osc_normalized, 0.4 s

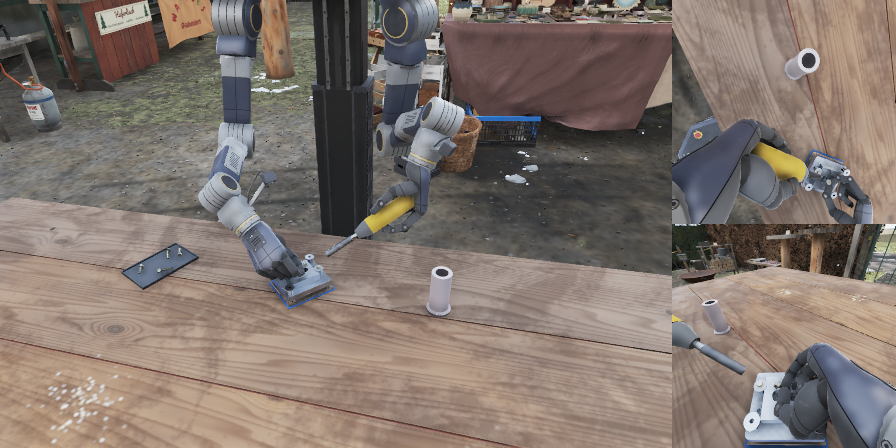R 476 57 45, -31 54 -78, 86 50 0, 0, tips 18 40 106, 19 55 107, 6 45 63, -10 43 56, -22 42 51. L 388 211 140, 43 -79 -45, -1 -50 87, 28, tips 15 -25 124, 22 -68 124, 6 -68 123, -10 -43 57, -21 -42 51. Base. Camera 1216 359 662, -81 -24 -54, -26 96 -4

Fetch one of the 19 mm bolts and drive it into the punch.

[0.013, -0.022, -0.026, 0.000, 0.000, 0.000, 1.00, 0.000, 0.000, 0.000, 0.000, 0.000, 0.000, 0.000, 0.000, 0.000, 0.000, 0.000, 0.000, 0.000, 0.000, 0.000, 0.022, -0.034, -0.029, -0.016, -0.019, 0.011, 0.72, -0.002, 0.005, 0.006, 0.000, 0.000, 0.000, 0.000, 0.000, 0.000, 0.000, 0.000, 0.000, 0.000, 0.000, 0.000, 0.000, 0.000, 0.000]
